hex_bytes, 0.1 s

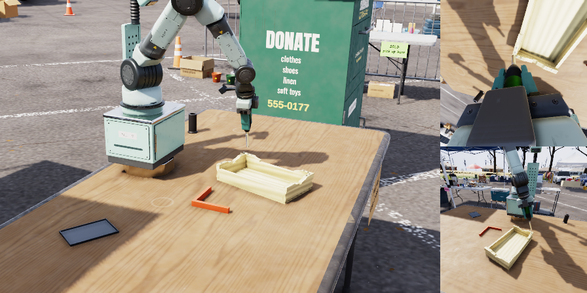R 110 573 1861, 9 95 30, -23 31 -92, 33. Camera 770, 1 34 94, 100 -2 0

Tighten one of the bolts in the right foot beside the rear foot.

7F078E8046ED8007FBFF9
